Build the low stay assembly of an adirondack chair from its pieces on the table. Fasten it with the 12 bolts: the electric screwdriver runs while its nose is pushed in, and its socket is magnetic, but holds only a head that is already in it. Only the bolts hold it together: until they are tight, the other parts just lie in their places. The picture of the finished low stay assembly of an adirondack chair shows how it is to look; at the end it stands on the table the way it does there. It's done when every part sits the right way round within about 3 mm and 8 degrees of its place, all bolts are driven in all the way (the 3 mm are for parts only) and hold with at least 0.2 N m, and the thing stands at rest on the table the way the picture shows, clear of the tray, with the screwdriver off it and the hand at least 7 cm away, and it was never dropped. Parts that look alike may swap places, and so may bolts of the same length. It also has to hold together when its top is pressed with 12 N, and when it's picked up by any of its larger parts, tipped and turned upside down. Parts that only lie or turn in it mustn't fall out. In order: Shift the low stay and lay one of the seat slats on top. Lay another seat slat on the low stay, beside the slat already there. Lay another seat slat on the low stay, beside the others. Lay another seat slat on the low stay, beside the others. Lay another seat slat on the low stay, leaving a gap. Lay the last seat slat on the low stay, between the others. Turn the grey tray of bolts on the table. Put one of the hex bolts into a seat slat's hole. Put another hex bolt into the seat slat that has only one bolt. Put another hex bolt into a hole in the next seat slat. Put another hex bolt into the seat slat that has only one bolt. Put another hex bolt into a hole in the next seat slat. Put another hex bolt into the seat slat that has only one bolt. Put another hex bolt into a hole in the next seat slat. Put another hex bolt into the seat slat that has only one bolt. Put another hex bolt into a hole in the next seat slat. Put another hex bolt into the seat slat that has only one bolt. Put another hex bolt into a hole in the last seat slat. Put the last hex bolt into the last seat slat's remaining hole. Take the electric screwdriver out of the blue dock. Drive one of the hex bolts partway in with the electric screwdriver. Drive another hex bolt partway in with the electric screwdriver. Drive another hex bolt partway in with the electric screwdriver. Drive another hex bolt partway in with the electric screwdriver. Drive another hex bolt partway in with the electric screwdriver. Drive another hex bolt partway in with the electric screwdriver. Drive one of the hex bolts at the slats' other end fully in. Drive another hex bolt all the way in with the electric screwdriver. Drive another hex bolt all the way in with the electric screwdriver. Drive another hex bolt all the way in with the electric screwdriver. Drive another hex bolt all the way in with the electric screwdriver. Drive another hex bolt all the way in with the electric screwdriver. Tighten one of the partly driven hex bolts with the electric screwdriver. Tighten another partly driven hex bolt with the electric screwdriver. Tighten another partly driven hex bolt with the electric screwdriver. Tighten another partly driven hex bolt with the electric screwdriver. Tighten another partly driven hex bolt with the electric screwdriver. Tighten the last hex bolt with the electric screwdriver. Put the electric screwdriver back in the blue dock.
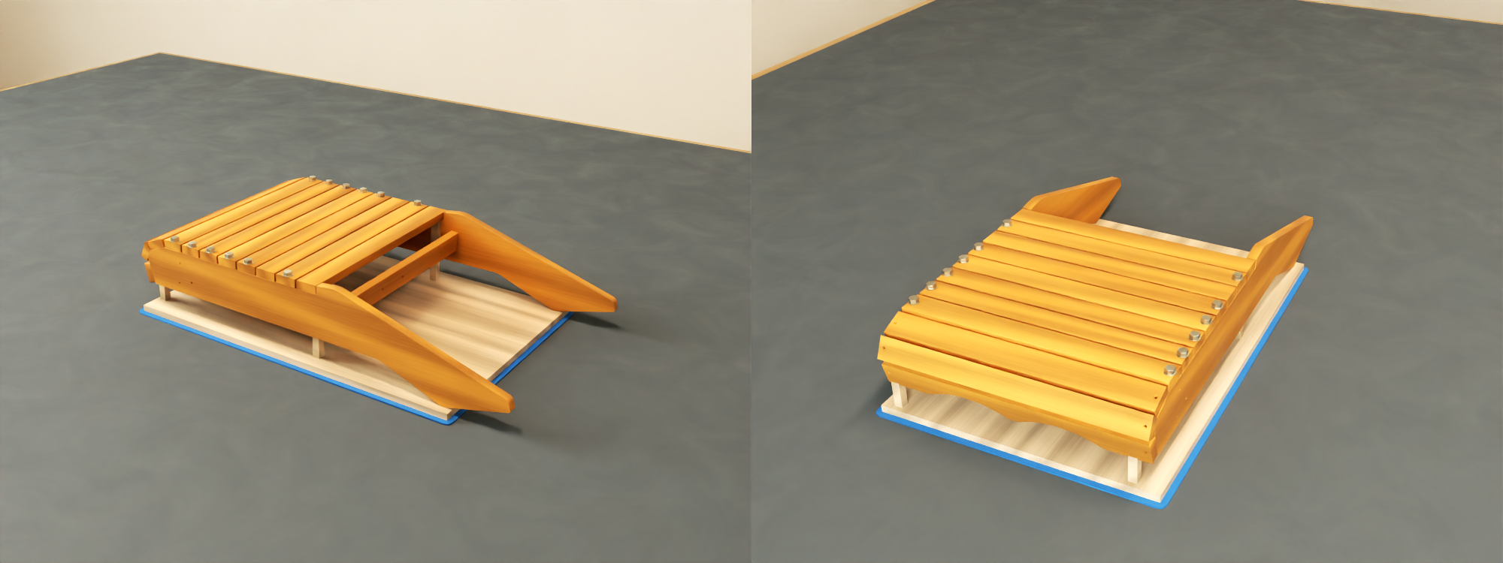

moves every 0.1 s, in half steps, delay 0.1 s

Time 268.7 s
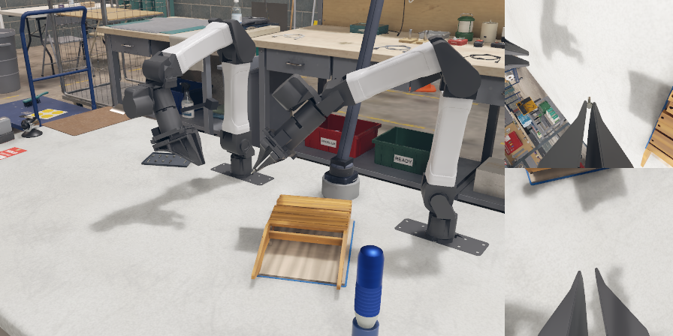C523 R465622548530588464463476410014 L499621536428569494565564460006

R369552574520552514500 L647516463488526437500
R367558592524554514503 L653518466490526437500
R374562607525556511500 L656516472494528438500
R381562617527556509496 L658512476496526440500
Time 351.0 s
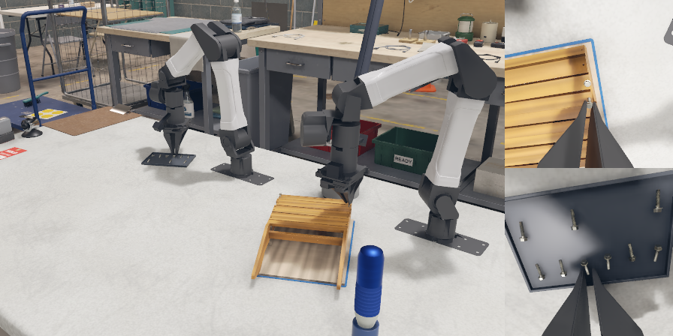C523 R435654651500600501401499516009 L552637523499600501580502440006

L505514506499508492500
L504518504499506490500
L504520502
L500516496497498492500
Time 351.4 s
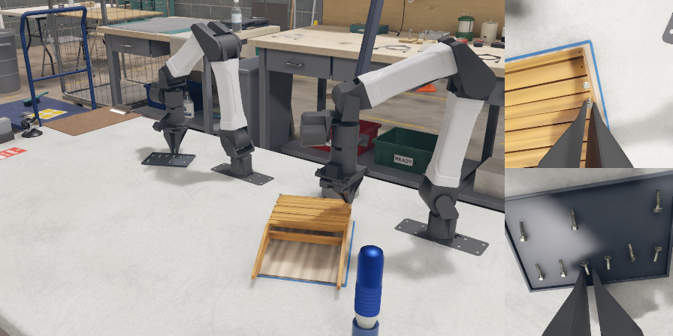C523 R435654651500600501401499516009 L552638523500600501579501438006

L495510490498492498500
L493510487496488498500
L488512485496486500500
L488512485494486501500
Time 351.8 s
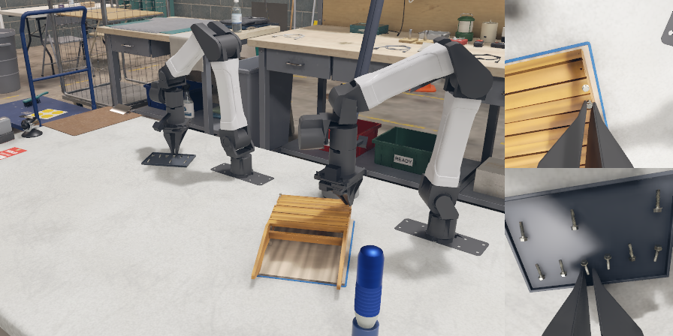C523 R435654651500600501401499516009 L552639523502600500580499440006

L486512483494486501500
L486512483492488503500
L484512482
L489512489494496503500
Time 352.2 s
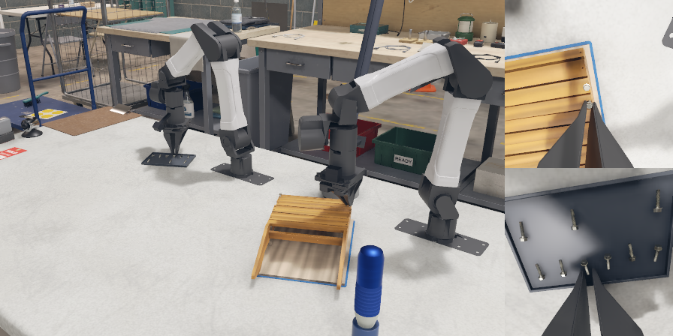C523 R435654651500600501401499516009 L552639522502600500582499442006

L498508498498506498500
L500508502500508498500
L500508504
L500508502
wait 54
R504514504498504496491 L500506500498502498515
L498502500500500500510
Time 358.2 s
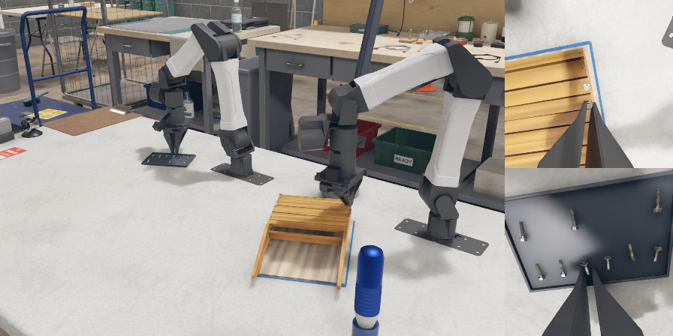C523 R435654651500600501401499516009 L552639523502600501581499441006

L498500500500498500500
hold
hold
hold
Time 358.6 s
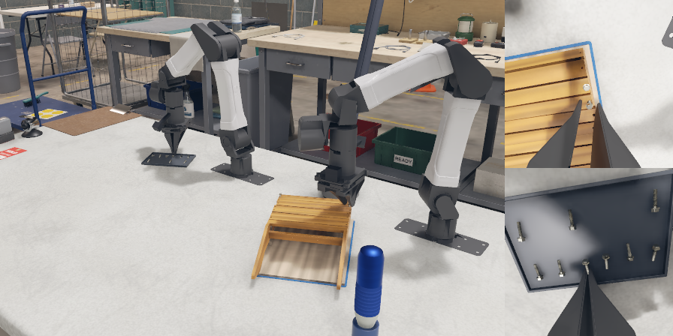C523 R435654652499600501401499516001 L552639523502600501581499441016

R506502501498502496500
R502480500500502498500
R495460488498500502500 L496496500500500504500
R481444470496494504500 L496488500499498508500
R462434448495484509500 L496480500499498512500
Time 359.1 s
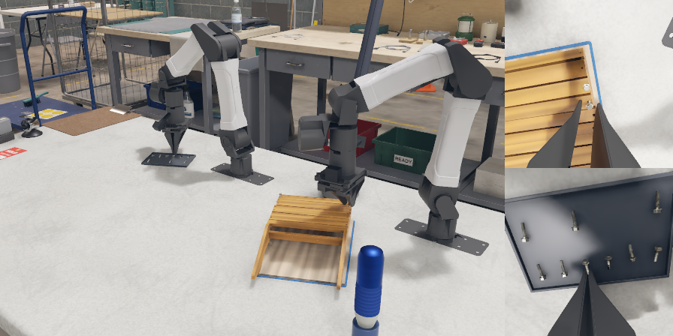C523 R435653651500600500401500516001 L552639523502600501581499441016

R446432419491474515500 L496476500499498514500
R436436390488466517500 L494472501500498516500
R438444366482460516500 L490470499497498512500
R445448351479456514500 L476470498495496513500
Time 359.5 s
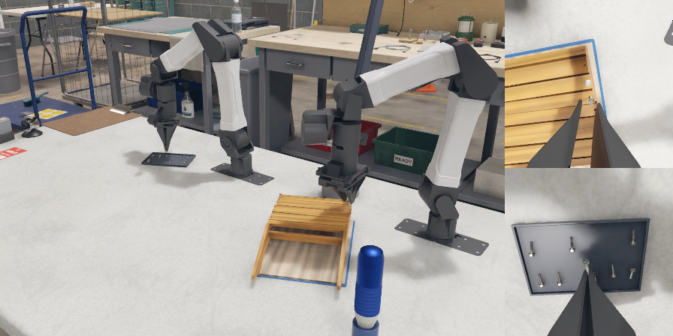C523 R429647641496600497400496503001 L552636523497600501581503442016

R454448342477454514500 L450470501494492519500
R465448337477454514500 L416464503491488531500
R477448333477454512500 L384462508490484543500
R491450332477454510500 L357464513491482553500
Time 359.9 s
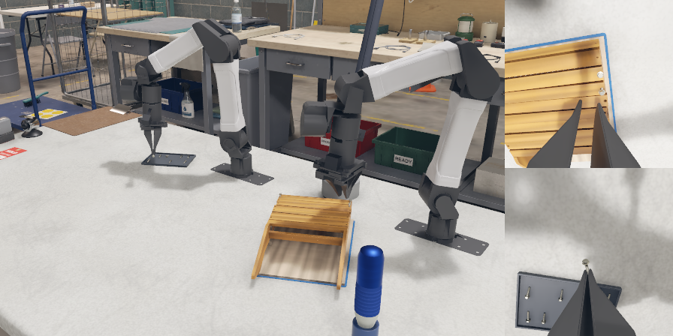C523 R423643619494599487403492478001 L547633523490600499582508443016

R503452333475454509500 L337464517492478561500
R517454335475456507500 L325460522495478567500
R534452338474456505500 L324452528499476570500
R546448341474456503500 L331452533503476572500
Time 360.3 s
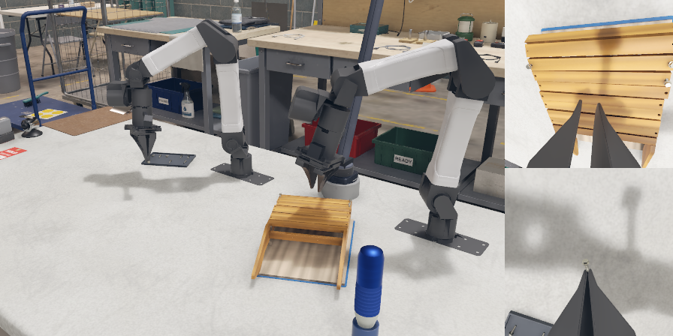C523 R424639594498597476413486453001 L528629527465594495582527449016

R556446343474456501500 L345460536507476568500
R567444350474454499500 L357464539509476565500
R576444358474454497500 L368466544513478565500
R587444365473454495500 L380470548516478563500
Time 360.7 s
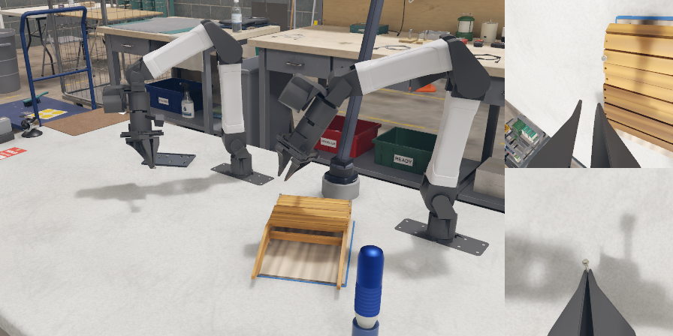C523 R432635575505595469425483437001 L512624531443582494575549456016

R602444373473454493500 L393472551518480560500
R615442384475454490500 L403472550520482554500
R626442393475454490500 L420478544519484546500
R633440402477454488500 L441488534516488535500
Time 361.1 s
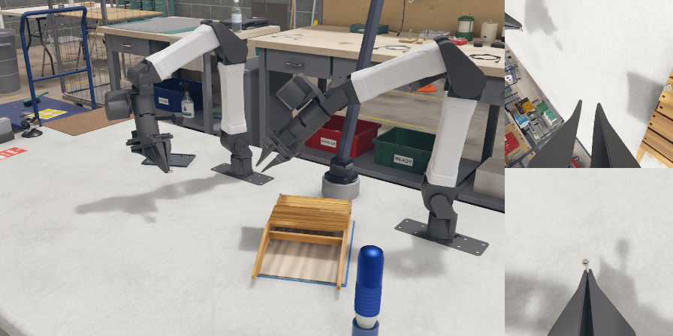C523 R446631558517591463442479421001 L499621539425566496563569464016

R638440414476454486500 L468506521508492519500
R643444427478454484500 L487516511
R645446441480454482500 L497518506500496502500
R642452455484456482500
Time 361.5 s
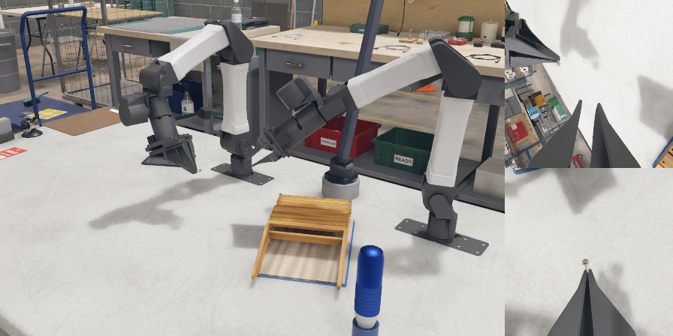C523 R465627546532587462462475411001 L495619542419558497556577469016

R632458470488462483500 L500518502
R609466483490470485500
R578474492493480489500
R550482499495488492500 L500518500
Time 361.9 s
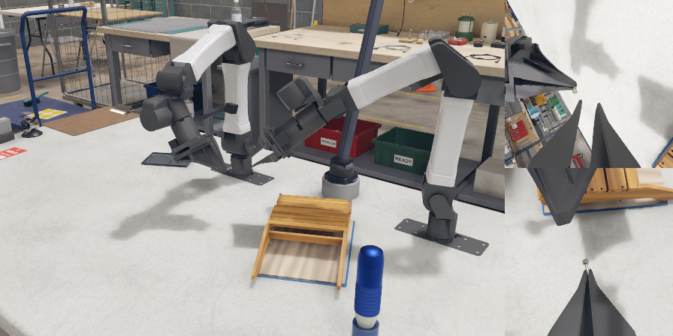C523 R483623541544583466480473406001 L495619542419558496556577470016

hold
hold
hold
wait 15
L498516500
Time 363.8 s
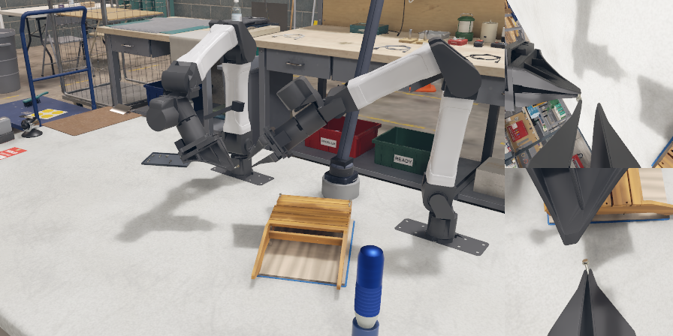C523 R486623541546582467483472406001 L495619542419558496556577470016

L484504500500500502500
L468490499501502506500
L459486496
L453482497501504508500
L453476497
L457476494
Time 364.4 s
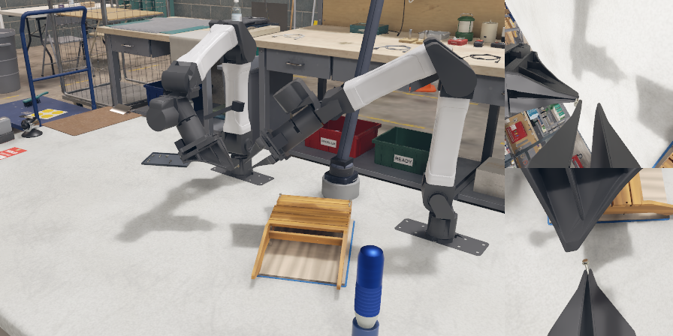C523 R486623541546582467483472406001 L492621542419559496557576469016

L466482497
L470488497
L472488499
L474488497
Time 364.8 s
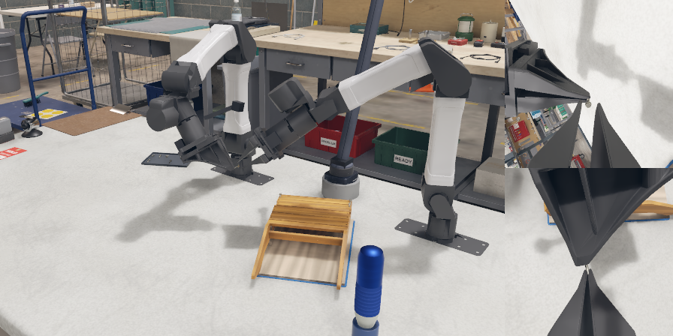C523 R486623541546582467483472406001 L489619541418557496555577469016

L476488498
hold
hold
hold
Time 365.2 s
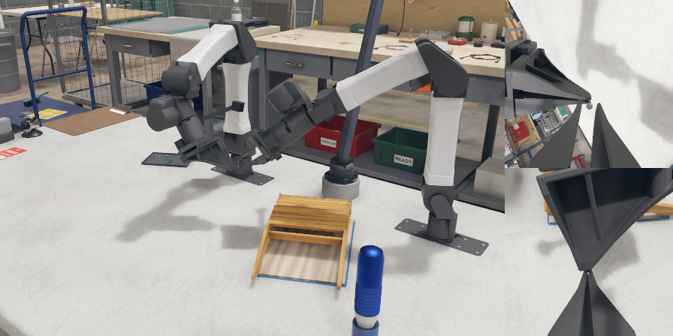C523 R486623541546582467483472406001 L488620541418557497555577469016

hold
L482486500503500506500
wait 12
L484488500501500506490
hold
hold
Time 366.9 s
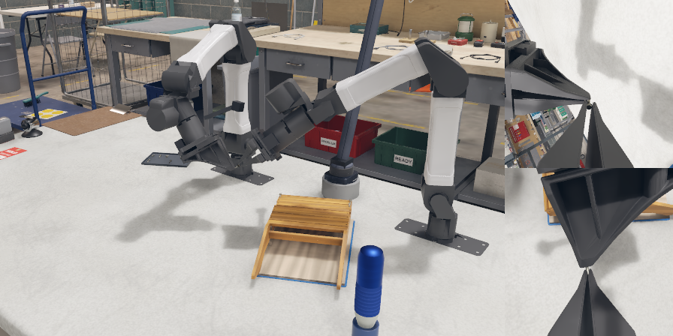C523 R486623541546582467483472406001 L488620540418557496556577469006

hold
L482484502503500506497
hold
L482484502503500506505
hold
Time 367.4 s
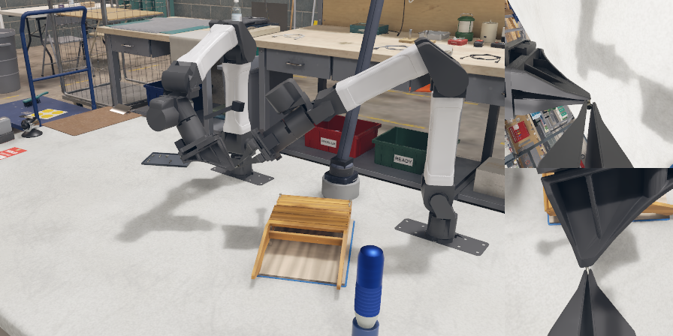C523 R486623541546582467483472406001 L488620540418557496556577469006

hold
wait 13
R513490505500500496515
hold
hold
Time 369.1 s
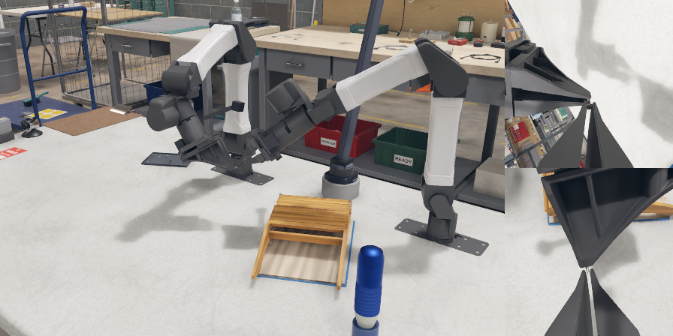C523 R486623541546582467483472406016 L488620540418557496556577469006

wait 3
R510488503
R501476506496500498500
R489464509496498500500
R473464515498502502500
R452466519503506506500 L486484501
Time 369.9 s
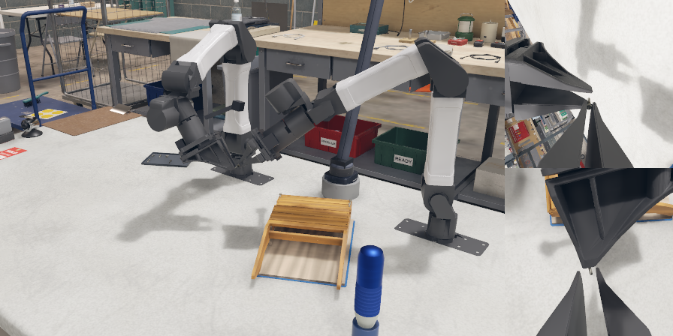C523 R486621542547582468483473405016 L488620540418557496556577469006

R422482522505516510500 L498480500504500502500
R398502528511526513503 L512480499507498493500
R375528539516538514500 L526490495510494481500
R360548550520548516495 L539504490512490465500
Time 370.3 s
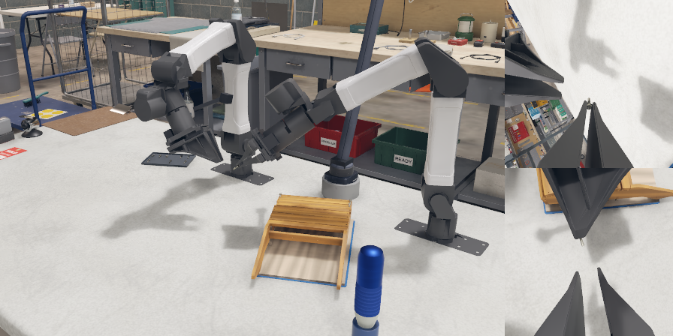C523 R476619544541584464475473407019 L488620540419558497557577469006

R352556563522554516500 L547518487517486452500
R353560575522554516500 L553530483520482440500
R362564586524554514500 L556540480521478433500
R371564596525554511500 L560550478521476428500
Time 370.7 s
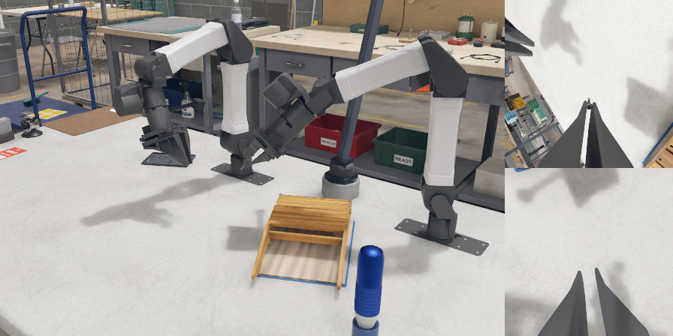C523 R456623552526589461453477415014 L492620539429570496569568476006

R380560605525554511500 L566554479521474426500
R389556612525554510500 L572548481521472428500
R396554621525556510503 L572536481521470431500
R403554629527556505500 L571528483521468433500
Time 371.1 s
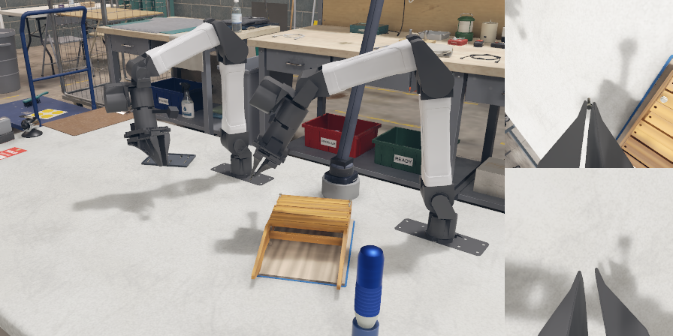C523 R439629566511593465433481429014 L498625536452588496588547489006

R411554636526556503500 L571526483520466436500
R422554643526556501497 L569524485518464438500
R433556650526556501500 L565526485516466442500
R447556654526556499500 L557524488515468448500
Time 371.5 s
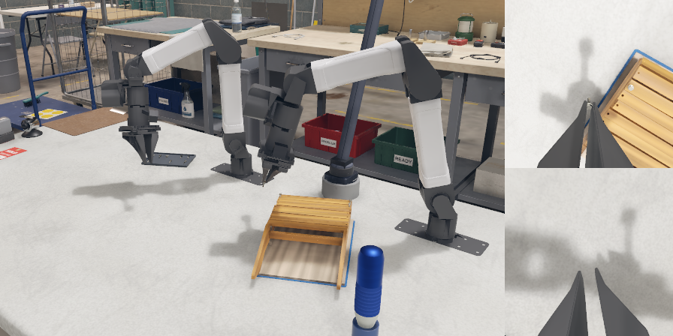C523 R426634584500596473416485448013 L505628533476597498597524504006

R460556659526558497500 L537524490512474461500
R472556662526558495500 L519522492509478473500
R484552662524558496500 L512528495506486481500
R498550661523556494500 L510528499
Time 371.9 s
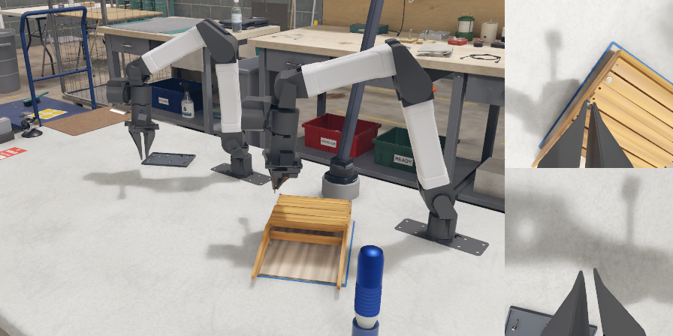C523 R420640606493598483405488471011 L510632531494600500599506515006

R512550658523556494503 L507514509504496498500
R526550654523556492500 L508502517504498504500
R538552651521556490495 L510502519
R549550644519554488500 L508500519
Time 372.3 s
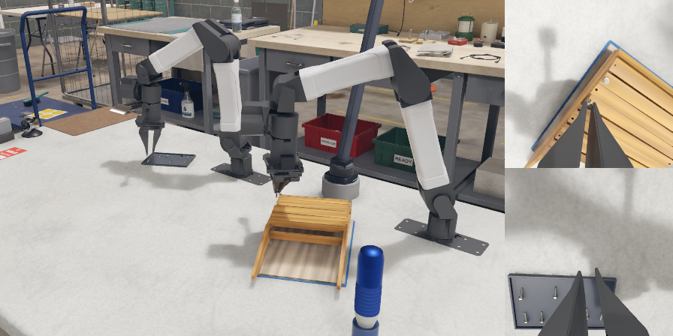C523 R421645631492600496400492500009 L512635532497600500599503516006

R551546627517550488500 L506494518503500506500
R551538605513542489500 L506490516
R540532574507530491500
R527524549504520496500
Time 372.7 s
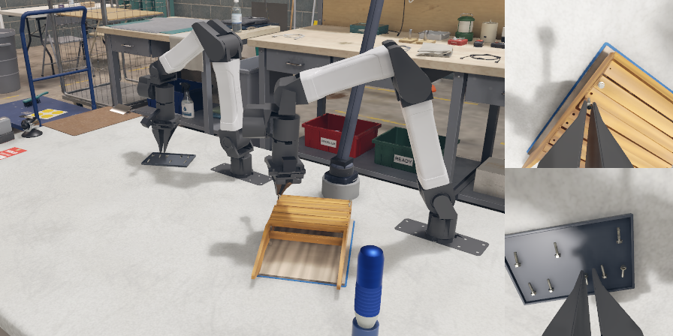C523 R427649646495600503402494519009 L512635533497600500599503516006

R508518539504508500500
R494514535504500502500 L501490510
R489514529
hold
